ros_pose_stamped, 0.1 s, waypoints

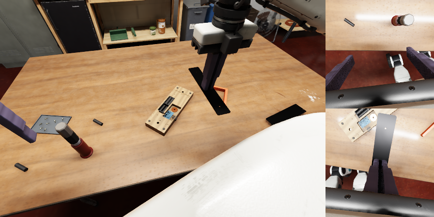R 358 -323 264, 0 0 -100, -26 -96 0, 7. L 433 207 264, 0 0 -100, -15 -99 0, 128. Base. Head -30 50. Camera 137 -39 550, 56 -32 -77, -50 -87 0
right_pose: {position: {x: 0.3575, y: -0.3227, z: 0.2638}, orientation: {x: -0.991, y: 0.133, z: -0.002, w: 0.000}}
right_gripper: {position: 0.0068}
left_pose: {position: {x: 0.4328, y: 0.2067, z: 0.2639}, orientation: {x: 0.997, y: -0.074, z: 0.001, w: 0.002}}
left_gripper: {position: 0.1280}
base: {forward: 0.0000, left: 0.0000, turn_left: 0.000}
head: {pan: -0.524, tilt: 0.874}

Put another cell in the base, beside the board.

right_pose: {position: {x: 0.3644, y: -0.3147, z: 0.2643}, orientation: {x: -0.991, y: 0.131, z: 0.001, w: -0.003}}
right_gripper: {position: 0.0000}
left_pose: {position: {x: 0.4279, y: 0.2160, z: 0.2638}, orientation: {x: 0.998, y: -0.064, z: 0.000, w: 0.002}}
base: {forward: 0.0000, left: 0.0000, turn_left: -0.214}
head: {pan: -0.514, tilt: 0.874}
